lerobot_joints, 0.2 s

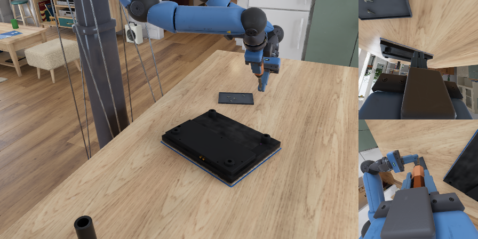R joints -20 31 59 37 -84 7, 560 100 236, -10 60 -79, 14 -78 -61, 31. L joints 19 24 42 42 -78 66, 537 220 95, 12 -66 -75, 99 17 1, 2. Torso joints 840. Base. Camera 923 -855 638, -51 69 -52, 82 58 -4
{"right_j1.pos": -19.8, "right_j2.pos": 30.7, "right_j3.pos": 59.1, "right_j4.pos": 37.2, "right_j5.pos": -83.8, "right_j6.pos": 7.3, "right_grip.pos": 33, "left_j1.pos": 18.9, "left_j2.pos": 23.8, "left_j3.pos": 41.8, "left_j4.pos": 41.6, "left_j5.pos": -77.8, "left_j6.pos": 66.4, "left_grip.pos": 2, "t1.pos": 840.2, "forward.pos": 0.0, "left.pos": 0.0, "turn_left.pos": 0.0}

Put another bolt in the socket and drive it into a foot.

{"right_j1.pos": -19.8, "right_j2.pos": 30.6, "right_j3.pos": 59.4, "right_j4.pos": 37.3, "right_j5.pos": -84.0, "right_j6.pos": 7.3, "right_grip.pos": 0, "left_j1.pos": 18.7, "left_j2.pos": 23.4, "left_j3.pos": 42.8, "left_j4.pos": 41.6, "left_j5.pos": -78.2, "left_j6.pos": 67.3, "left_grip.pos": 0, "t1.pos": 840.3, "forward.pos": 0.0, "left.pos": 0.0, "turn_left.pos": 0.0}
